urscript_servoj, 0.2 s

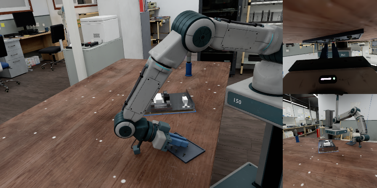R joints 8 70 -12 79 15 95 -4, 440 -78 27, -81 35 -47, -40 -92 0, 12. Torso joints 523. Base. Camera 864 394 497, -45 -80 -40, -85 52 -7
servoj([0.1371, 1.2251, -0.2121, 1.3867, 0.2703, 1.6509, -0.0664])
rq_move(226)
set_torso([0.523])
set_base([0.000, 0.000, 0.0000])

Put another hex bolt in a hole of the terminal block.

servoj([0.1286, 1.2280, -0.2123, 1.3883, 0.2576, 1.6372, -0.0741])
set_base([0.000, 0.000, 0.0002])
